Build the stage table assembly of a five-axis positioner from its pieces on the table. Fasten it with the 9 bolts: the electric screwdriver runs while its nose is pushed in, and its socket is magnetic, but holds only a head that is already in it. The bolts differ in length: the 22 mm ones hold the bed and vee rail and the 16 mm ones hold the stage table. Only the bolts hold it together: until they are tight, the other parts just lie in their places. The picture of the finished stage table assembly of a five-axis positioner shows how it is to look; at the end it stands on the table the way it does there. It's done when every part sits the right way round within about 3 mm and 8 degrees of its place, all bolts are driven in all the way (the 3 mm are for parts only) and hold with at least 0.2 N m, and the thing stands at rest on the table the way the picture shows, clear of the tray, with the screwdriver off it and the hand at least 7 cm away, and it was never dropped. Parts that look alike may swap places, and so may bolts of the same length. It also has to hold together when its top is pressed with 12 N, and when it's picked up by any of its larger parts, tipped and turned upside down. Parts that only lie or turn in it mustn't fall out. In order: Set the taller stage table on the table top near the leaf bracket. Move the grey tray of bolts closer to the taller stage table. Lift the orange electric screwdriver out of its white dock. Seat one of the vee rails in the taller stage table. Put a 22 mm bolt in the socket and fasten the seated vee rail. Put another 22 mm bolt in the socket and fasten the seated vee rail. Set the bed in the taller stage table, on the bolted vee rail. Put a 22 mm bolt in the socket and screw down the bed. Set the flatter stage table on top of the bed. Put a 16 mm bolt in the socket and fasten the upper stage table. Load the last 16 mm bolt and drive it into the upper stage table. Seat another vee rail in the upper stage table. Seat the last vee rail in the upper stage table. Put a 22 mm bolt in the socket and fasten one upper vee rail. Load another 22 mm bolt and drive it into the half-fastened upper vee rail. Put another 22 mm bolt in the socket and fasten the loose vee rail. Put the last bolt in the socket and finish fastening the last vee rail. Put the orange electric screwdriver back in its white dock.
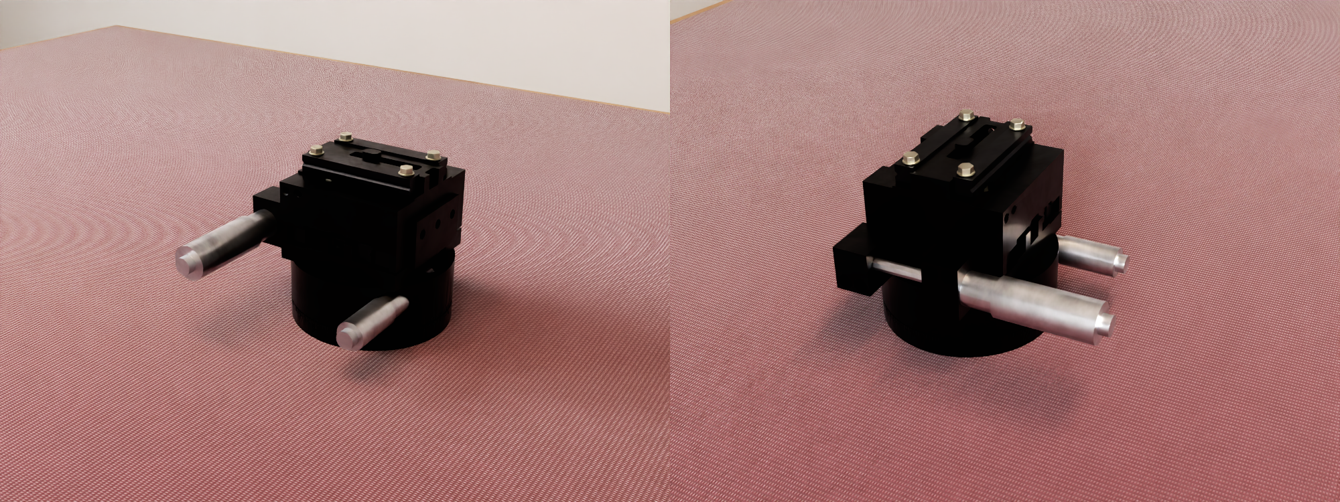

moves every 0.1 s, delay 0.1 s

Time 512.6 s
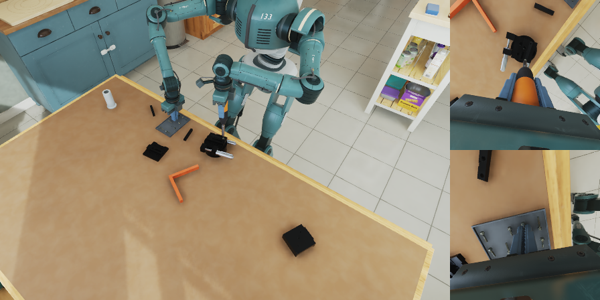C551 R439760507495600505560499580003e425661564 L499706462501600500528499596035e572664448

hold
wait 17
R500499500 L498498501
R500491501 L491493505
R500482500499498499500 L483487511
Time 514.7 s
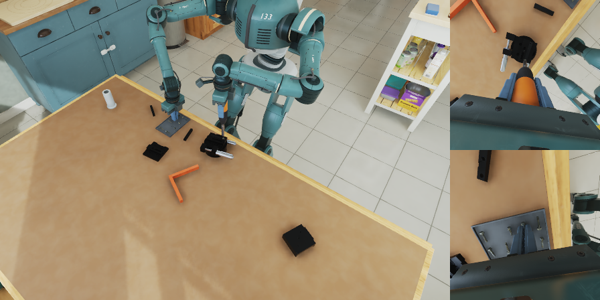C551 R439760508495600505560499580003e425661564 L498706462501600500528499596035e572664448

R502479497495489497500 L475482516
R505480495490479495500 L469479519499501500500e467478509
R506484493487472493500 L464477521
R506488492485468492500 L462476522
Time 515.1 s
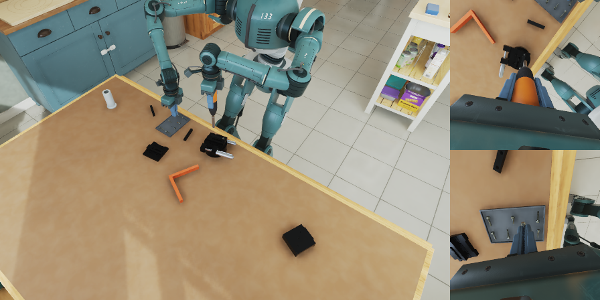C551 R440751506500600495542505591003e423656569 L486698469501600500529500596035e560659451

R507490492483467493500 L463476523
R508490492482467494500 L465476521e467476521
R508490492481467496500 L471481517e474475520
R507490491479468498500 L477486513
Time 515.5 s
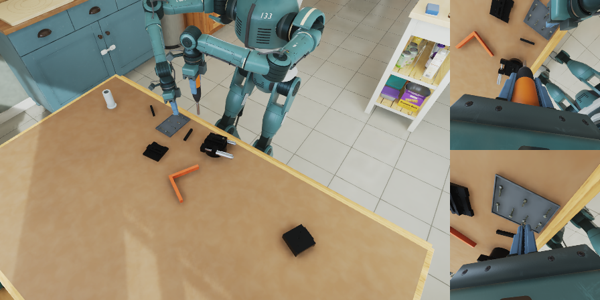C551 R443746502518595474495527596003e420658581 L471688479502600500529500596035e544650459

R508490491477469499500 L483492509
R508490491476470501500 L489496506
R508491492475471503500 L495501503
R508490492473472504500 L498504500
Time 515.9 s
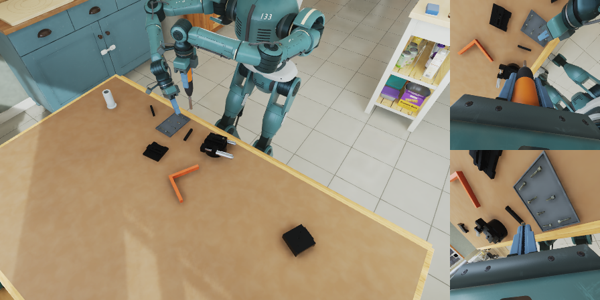C551 R447742498535582455456556570003e419665591 L464686482501600500529500596035e536646465

R507490492472474505500 L500504500
R507490492471476506500 L500502500
R508490492470477508500
R508491492468479509500 L500500500
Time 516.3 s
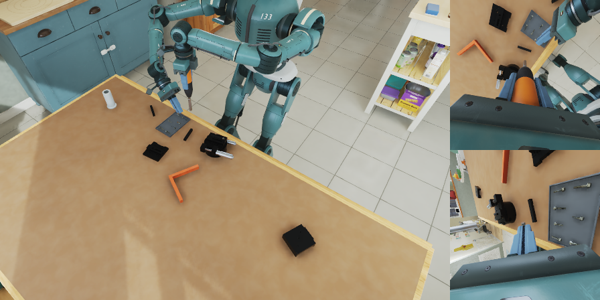C551 R450737495549563440433571521003e421675598 L464687482501600500529500596035e536646465

R508491492467481510500
R508490492467484511500
R508490491466486512500
R508490491465487512500
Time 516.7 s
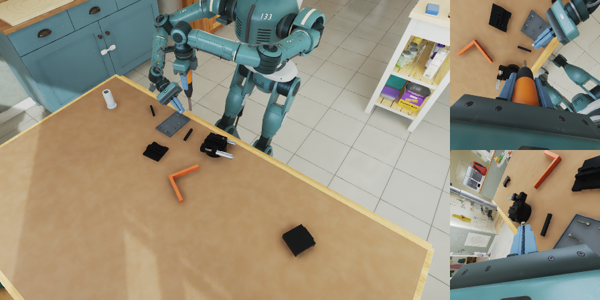C551 R454733492559539430424557469003e425688602 L464688482501600500529500596035e536647465

R508490491465490512500
R509490491466492512500
R509491491470493511500
R509492491476495509500
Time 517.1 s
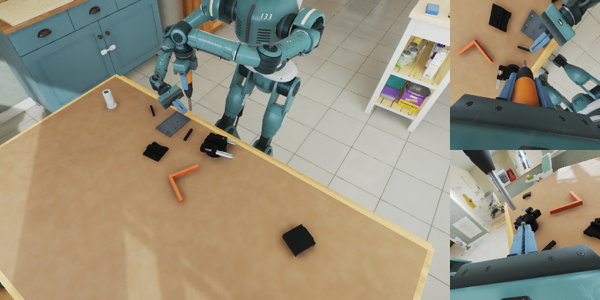C551 R458728488566510426425515435003e435705600 L464688482501600500529500596035e536647465

R510493490484497506500
R510495490492498503500
R508497491497499501500e500501492
R506499494
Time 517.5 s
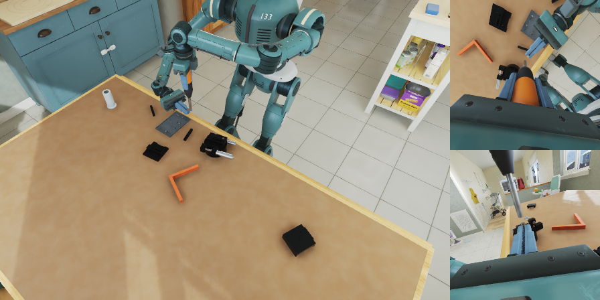C551 R462726483568502427427500432003e438708595 L464688482501600500529500596035e536647465

R503499497
R502499499
hold
hold
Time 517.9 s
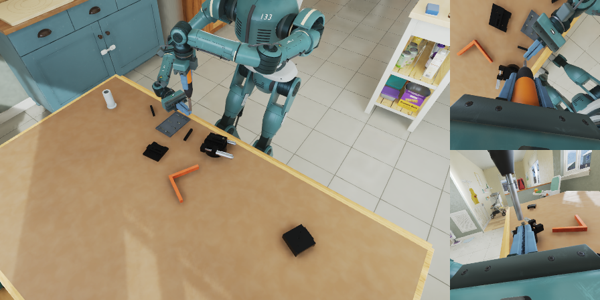C551 R463726483568502427427500432003e437708595 L464688482501600500529500596035e536647465

R500500500
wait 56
L497499501
L495499502
L495499503
L496499502
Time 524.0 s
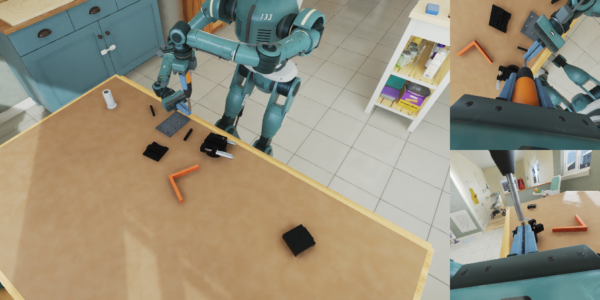C551 R463726483568502427427500432003e437708595 L463688483501600500529500596035e535647466

hold
L499500501
L500501501
R500499500 L500501500
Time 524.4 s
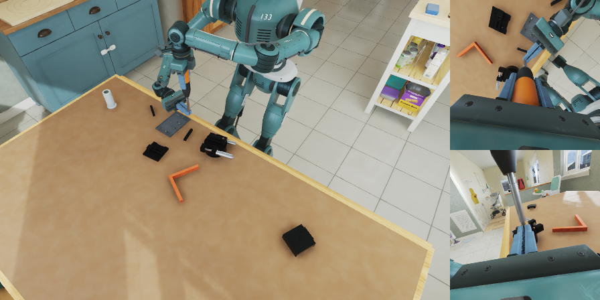C551 R463726483568502427427500432003e437708595 L461688483501600500529500596035e534647467

L500501500
L500501500500495500500
L500501500500480500500
L500500500500467500500
